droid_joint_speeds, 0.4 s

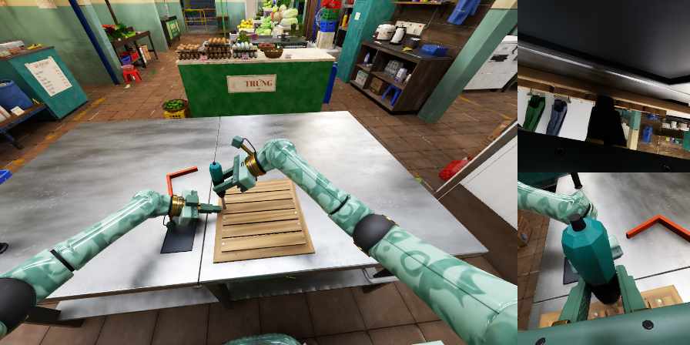R joints 54 11 -44 84 100 -78 -23, 529 80 161, 3 85 -52, 100 -4 -1, 32. L joints 47 39 -57 81 127 -55 117, 525 107 30, 15 -86 -50, 99 17 0, 0. Torso joints 283. Base. Head -6 45. Camera 168 -8 561, 70 -7 -71, -10 -100 0

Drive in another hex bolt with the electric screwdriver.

[0.16, 0.15, -0.30, -0.01, 0.13, 0.29, -0.06, 0.80, 0.00, -0.01, 0.00, -0.01, 0.00, 0.00, -0.01, 1.00, 0.002, 0.000, 0.000, 0.000, 0.00, 0.00]
